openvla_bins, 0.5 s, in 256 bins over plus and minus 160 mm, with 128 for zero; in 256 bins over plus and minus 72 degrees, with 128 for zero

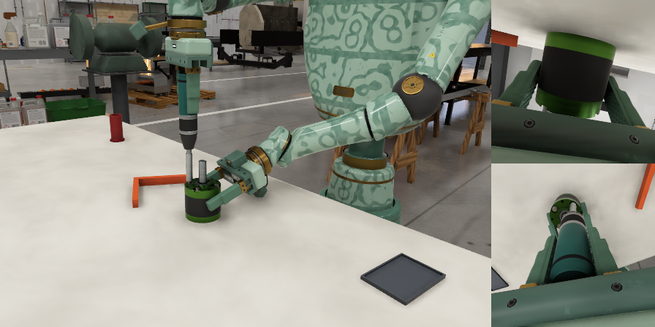R -108 -111 742, -3 95 32, -49 -30 82, 35. L -85 66 795, -79 49 -36, 54 29 -79, 73. Base. Camera 367, 3 -94 -33

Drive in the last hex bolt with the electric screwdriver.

128 130 129 128 128 128 0 128 128 128 128 128 128 144 128 128 128
